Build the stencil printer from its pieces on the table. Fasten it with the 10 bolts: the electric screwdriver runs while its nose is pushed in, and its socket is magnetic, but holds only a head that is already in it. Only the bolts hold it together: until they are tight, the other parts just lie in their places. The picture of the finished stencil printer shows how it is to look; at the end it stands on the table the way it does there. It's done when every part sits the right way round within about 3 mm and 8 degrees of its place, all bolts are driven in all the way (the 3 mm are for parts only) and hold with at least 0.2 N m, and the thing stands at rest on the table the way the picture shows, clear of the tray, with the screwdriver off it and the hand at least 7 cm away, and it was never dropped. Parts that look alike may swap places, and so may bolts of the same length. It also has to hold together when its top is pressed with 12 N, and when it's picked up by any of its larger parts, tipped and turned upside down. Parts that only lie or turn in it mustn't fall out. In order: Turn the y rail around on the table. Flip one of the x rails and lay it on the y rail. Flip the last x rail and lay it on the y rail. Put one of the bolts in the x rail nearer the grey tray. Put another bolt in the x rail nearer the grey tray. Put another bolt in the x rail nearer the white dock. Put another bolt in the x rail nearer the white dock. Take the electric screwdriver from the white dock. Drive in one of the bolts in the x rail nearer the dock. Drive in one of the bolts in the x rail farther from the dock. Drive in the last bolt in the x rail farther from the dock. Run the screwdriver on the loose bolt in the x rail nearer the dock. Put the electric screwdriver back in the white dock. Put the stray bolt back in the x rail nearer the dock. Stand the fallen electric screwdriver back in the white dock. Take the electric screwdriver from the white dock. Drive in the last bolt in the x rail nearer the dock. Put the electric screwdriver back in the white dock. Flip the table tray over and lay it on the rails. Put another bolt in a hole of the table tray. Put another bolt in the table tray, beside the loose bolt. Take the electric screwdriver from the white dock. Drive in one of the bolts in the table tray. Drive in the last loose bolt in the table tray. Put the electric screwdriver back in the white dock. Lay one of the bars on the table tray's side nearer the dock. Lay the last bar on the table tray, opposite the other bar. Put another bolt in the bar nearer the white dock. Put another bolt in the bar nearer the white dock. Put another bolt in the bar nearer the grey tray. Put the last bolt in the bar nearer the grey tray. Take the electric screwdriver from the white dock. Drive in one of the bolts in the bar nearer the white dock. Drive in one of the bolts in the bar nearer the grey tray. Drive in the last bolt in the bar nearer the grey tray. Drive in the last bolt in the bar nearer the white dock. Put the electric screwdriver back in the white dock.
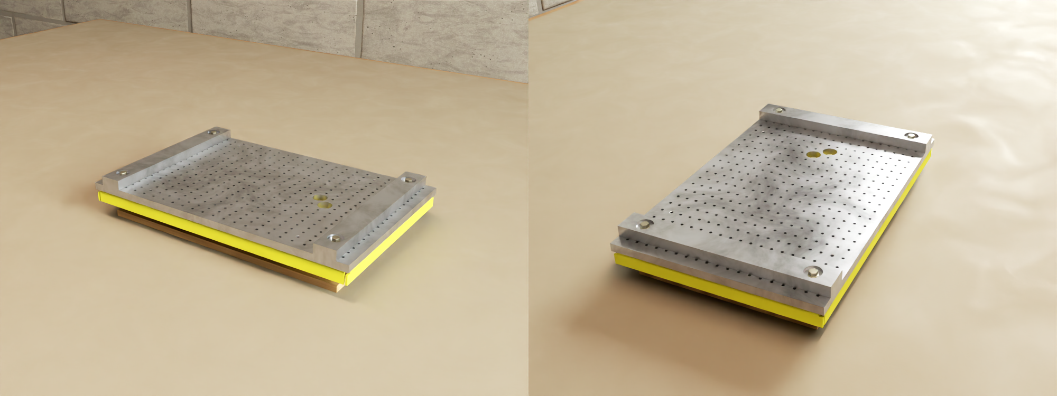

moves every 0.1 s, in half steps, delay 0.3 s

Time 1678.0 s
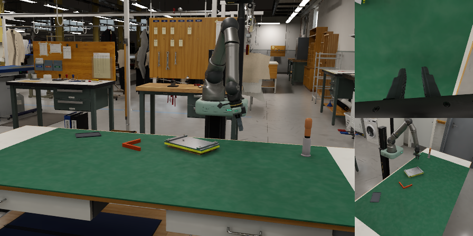C511 R594610715523597494519502598026e577472756

R573448470500482510500
R569448469500482510506
R571450469500482510500
R571452467500482510507
R570452465500480510500
